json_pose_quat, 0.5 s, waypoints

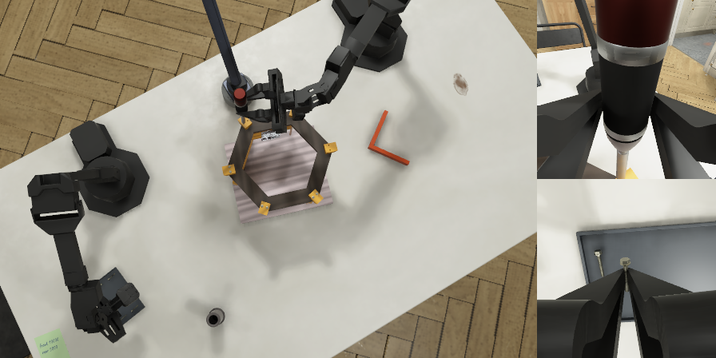R 411 -625 47, 0 0 -100, -99 -15 0, 2. L 157 -57 337, -41 -86 -31, -90 43 0, 30. Camera 515 -192 1414, -16 10 -98, 50 87 0
{"right": {"position": [0.411, -0.625, 0.047], "rotation": [0.000, 0.757, -0.653, 0.001], "gripper": 0.002}, "left": {"position": [0.157, -0.057, 0.337], "rotation": [0.498, 0.429, -0.685, 0.315], "gripper": 0.030}}

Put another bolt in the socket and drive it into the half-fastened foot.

{"right": {"position": [0.410, -0.625, 0.046], "rotation": [0.001, 0.757, -0.654, -0.001], "gripper": 0.001}, "left": {"position": [0.157, -0.057, 0.329], "rotation": [0.495, 0.431, -0.686, 0.315], "gripper": 0.025}}
